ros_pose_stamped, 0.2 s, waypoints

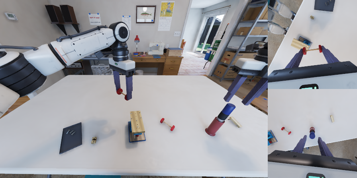R 455 -439 244, 0 0 -100, -35 -94 0, 52. L 528 53 228, -4 -1 -100, 74 67 -4, 81. Base. Camera 159 0 490, 84 0 -54, 0 -100 0
right_pose: {position: {x: 0.4548, y: -0.4393, z: 0.2438}, orientation: {x: 0.984, y: -0.178, z: 0.001, w: 0.002}}
right_gripper: {position: 0.0522}
left_pose: {position: {x: 0.5281, y: 0.0525, z: 0.2279}, orientation: {x: -0.404, y: -0.914, z: 0.012, w: 0.017}}
left_gripper: {position: 0.0811}
base: {forward: 0.0000, left: 0.0000, turn_left: 0.000}

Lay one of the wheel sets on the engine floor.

right_pose: {position: {x: 0.4548, y: -0.4394, z: 0.2439}, orientation: {x: 0.984, y: -0.178, z: 0.001, w: 0.002}}
left_pose: {position: {x: 0.5144, y: 0.0256, z: 0.2249}, orientation: {x: -0.264, y: -0.964, z: 0.016, w: 0.028}}
left_gripper: {position: 0.0711}
base: {forward: -0.0001, left: 0.0000, turn_left: 0.000}
